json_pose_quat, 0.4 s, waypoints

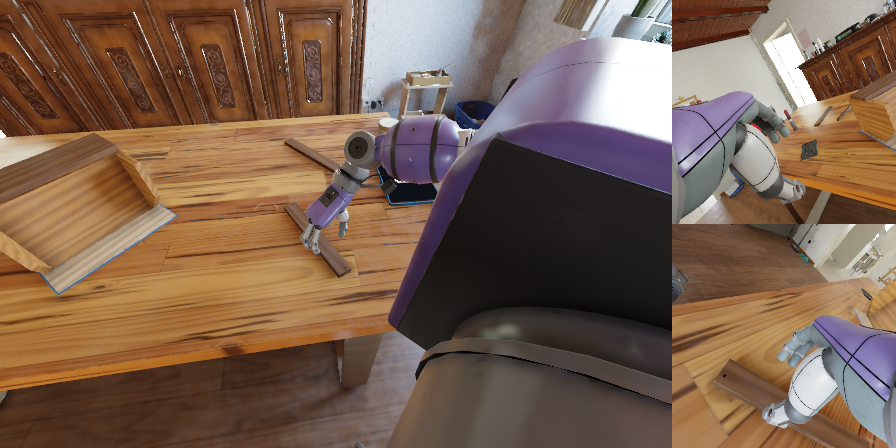R 391 -376 64, 0 0 -100, 33 95 0, 61, tips 15 9 124, 24 84 126, 7 85 125, -10 40 66. L 538 350 340, 52 -13 -85, -85 0 -52, 59, tips 15 -10 124, 24 -84 125, 6 -84 125, -10 -40 66. Base. Head -53 47. Camera 135 -64 550, 41 -55 -73, -80 -60 0
{"right": {"position": [0.391, -0.376, 0.064], "rotation": [0.001, 0.165, 0.986, 0.001], "gripper": 0.061, "thumb": [0.015, 0.009, 0.124], "index": [0.024, 0.084, 0.126], "middle": [0.007, 0.085, 0.125], "ring": [-0.010, 0.040, 0.066]}, "left": {"position": [0.538, 0.350, 0.340], "rotation": [0.147, -0.667, 0.692, -0.235], "gripper": 0.059, "thumb": [0.015, -0.010, 0.124], "index": [0.024, -0.084, 0.125], "middle": [0.006, -0.084, 0.125], "ring": [-0.010, -0.040, 0.066]}, "base": [0.000, 0.000, 0.000], "head": [-0.931, 0.817]}

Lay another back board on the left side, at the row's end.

{"right": {"position": [0.389, -0.379, 0.016]}, "left": {"thumb": [0.015, -0.009, 0.125], "index": [0.024, -0.084, 0.126], "ring": [-0.010, -0.041, 0.066]}}
